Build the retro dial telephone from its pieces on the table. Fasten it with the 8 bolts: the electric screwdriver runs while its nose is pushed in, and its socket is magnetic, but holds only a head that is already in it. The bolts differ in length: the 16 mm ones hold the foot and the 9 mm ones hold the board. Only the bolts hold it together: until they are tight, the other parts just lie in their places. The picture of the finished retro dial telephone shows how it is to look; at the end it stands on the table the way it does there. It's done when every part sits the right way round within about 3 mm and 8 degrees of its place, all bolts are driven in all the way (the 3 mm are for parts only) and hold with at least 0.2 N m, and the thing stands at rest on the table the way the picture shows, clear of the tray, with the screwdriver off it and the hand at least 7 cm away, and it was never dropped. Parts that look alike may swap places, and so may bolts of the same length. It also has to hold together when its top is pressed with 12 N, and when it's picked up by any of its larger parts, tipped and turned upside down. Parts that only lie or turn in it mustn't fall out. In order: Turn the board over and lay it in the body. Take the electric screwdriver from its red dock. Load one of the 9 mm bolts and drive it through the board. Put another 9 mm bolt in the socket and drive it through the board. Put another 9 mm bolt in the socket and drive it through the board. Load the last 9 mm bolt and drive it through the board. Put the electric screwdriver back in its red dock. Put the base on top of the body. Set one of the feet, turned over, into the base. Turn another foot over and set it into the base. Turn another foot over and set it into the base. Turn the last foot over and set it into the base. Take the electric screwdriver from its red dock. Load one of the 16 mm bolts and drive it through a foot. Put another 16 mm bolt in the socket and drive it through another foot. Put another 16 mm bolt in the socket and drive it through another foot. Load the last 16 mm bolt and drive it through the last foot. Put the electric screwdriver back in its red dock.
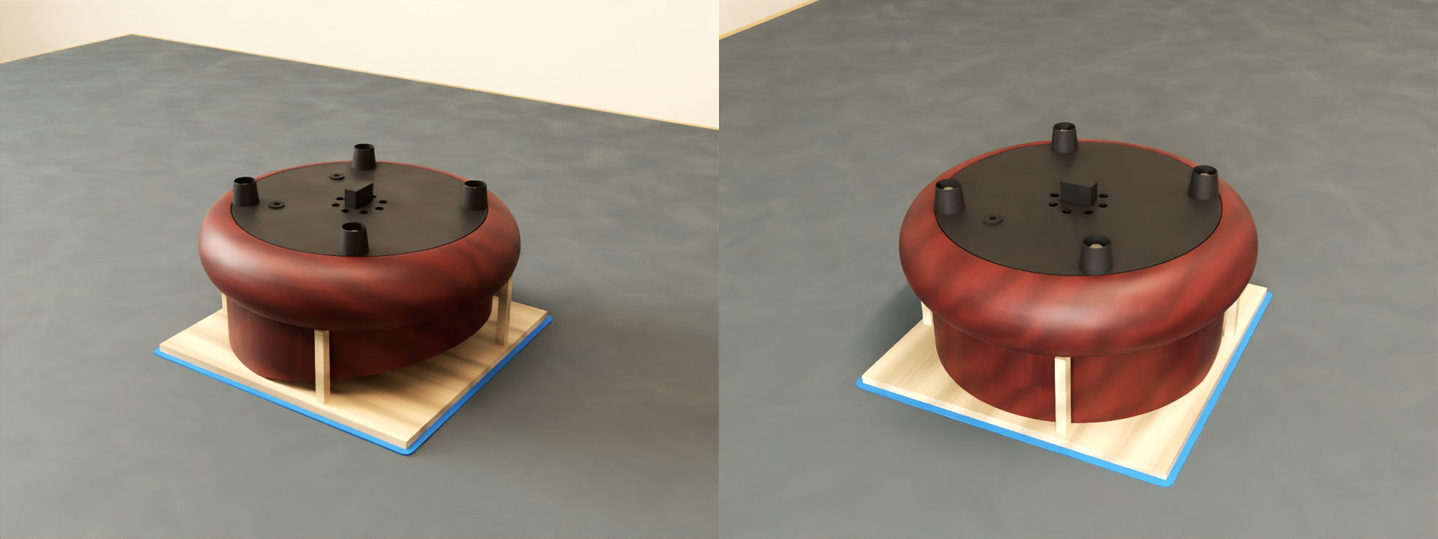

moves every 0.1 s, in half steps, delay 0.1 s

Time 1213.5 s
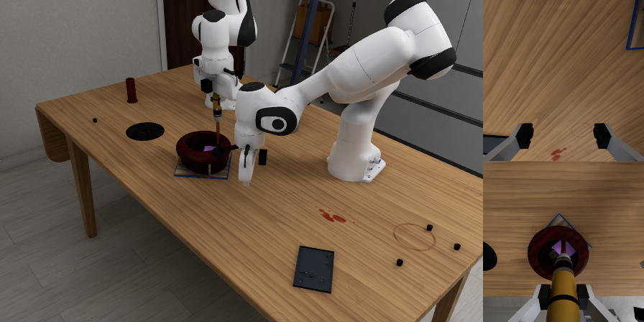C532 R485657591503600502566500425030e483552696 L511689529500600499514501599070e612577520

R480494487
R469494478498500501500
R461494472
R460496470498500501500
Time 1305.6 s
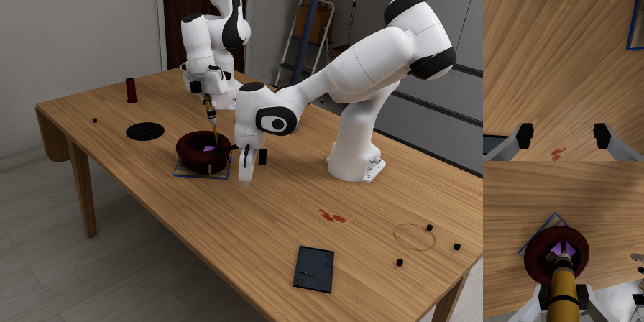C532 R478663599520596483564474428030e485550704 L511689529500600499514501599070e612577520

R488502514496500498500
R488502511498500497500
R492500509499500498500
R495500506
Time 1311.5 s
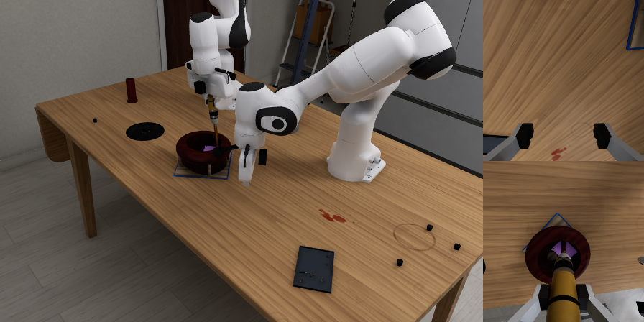C532 R481661595511599493565488425030e484551700 L511689529500600499514501599070e612577520

R514500485509498508500
R514500485509500508500
R512500486508500507500
R507500490504500505500
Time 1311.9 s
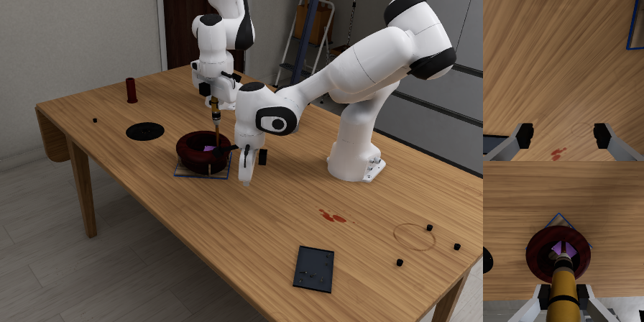C532 R484661591504600501566498425030e483552695 L511689529500600499514501599070e612577520

R504500495
hold
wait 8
R500500500499500498500
R498500501
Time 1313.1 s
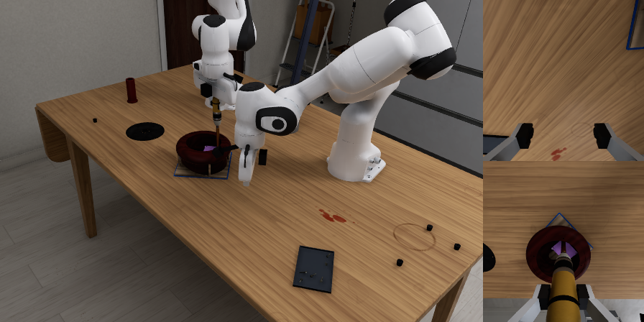C532 R485661591502600503566501425030e482552693 L511689529500600499514501599070e612577520

hold
hold
hold
hold
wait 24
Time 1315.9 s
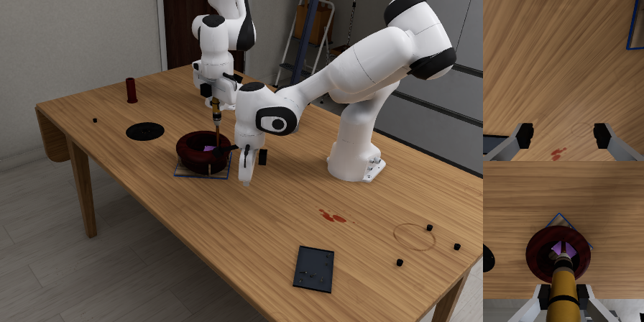C532 R484661591503600502566500425030e482552693 L511689529500600499514501599070e612577520

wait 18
R500500500
hold
R500502500
hold
hold
hold
hold
hold
hold
hold
hold
hold
hold
R500502500
hold
hold
R500504500
hold
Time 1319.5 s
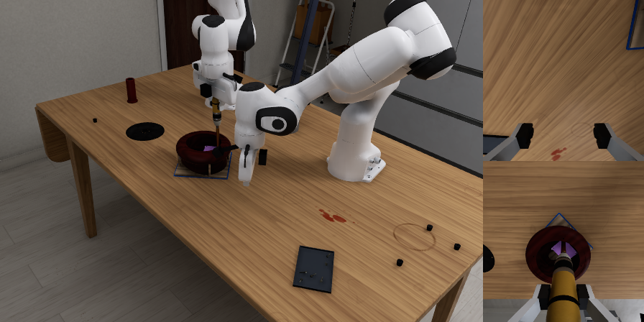C532 R484661591503600502566500425030e482552693 L511689529500600499514501599070e612577520

hold
hold
hold
hold
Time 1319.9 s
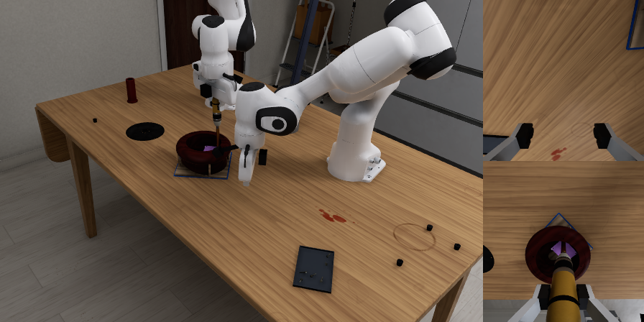C532 R484661591503600502566500425030e482552693 L511689529500600499514501599070e612577520

hold
hold
hold
hold
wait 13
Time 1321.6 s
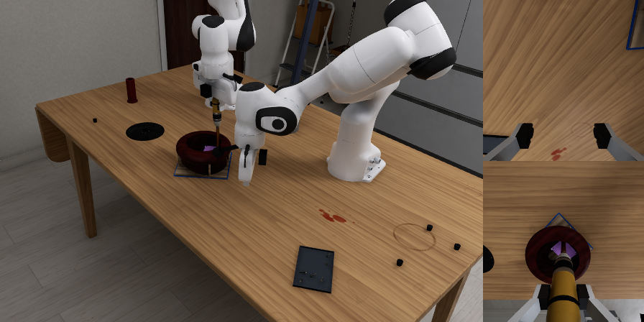C532 R484661591503600502566500425030e482552693 L511689529500600499514501599070e612577520

hold
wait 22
R500500503
hold
hold
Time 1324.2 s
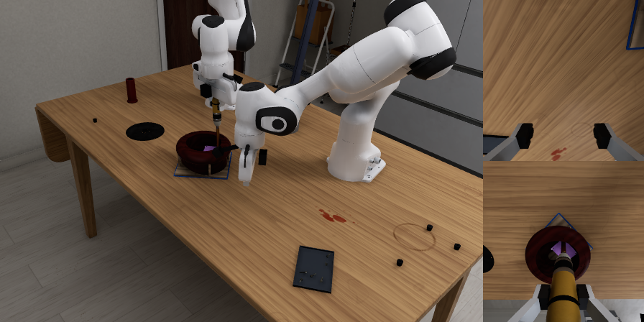C532 R484661591503600502566499425030e482552693 L511689529500600499514501599070e612577520

hold
hold
hold
hold
R500500500
hold
hold
hold
R500498500
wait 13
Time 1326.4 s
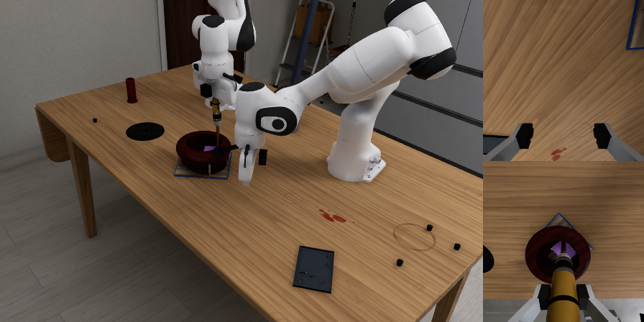C532 R484661591503600502566499425030e482552693 L511689529500600499514501599070e612577520

hold
hold
hold
hold
hold
hold
hold
R500496500
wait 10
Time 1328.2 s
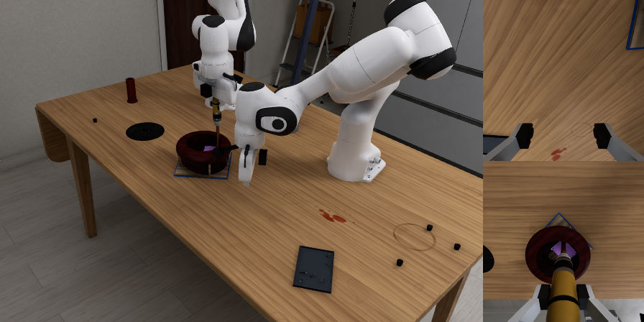C532 R484661591503600502566500425030e482552693 L511689529500600499514501599070e612577520

hold
hold
hold
hold
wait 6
